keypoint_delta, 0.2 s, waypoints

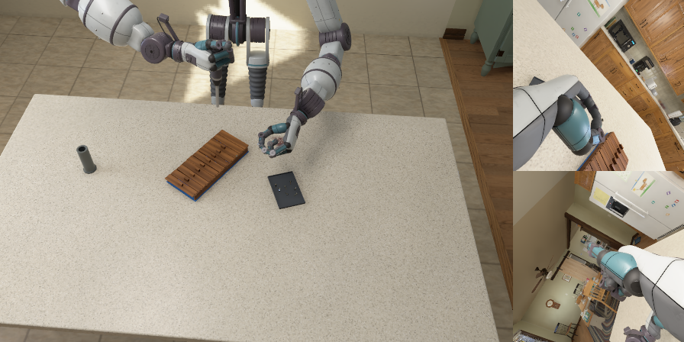R -46 866 1183, 93 -7 36, 36 6 -93, 0, tips 87 116 98, 31 50 86, 7 47 78. L 18 1225 1109, -95 21 -23, -27 -21 94, 0, tips 24 -49 133, 28 -66 135, 9 -55 86. Base. Camera 1376, 1 77 63, 100 -1 0

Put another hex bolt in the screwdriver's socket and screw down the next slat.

R542499498500502497500502497t497502500i501501497m500501497 L494508506493467516492468506t500499499i501502499m500500500 B500500500
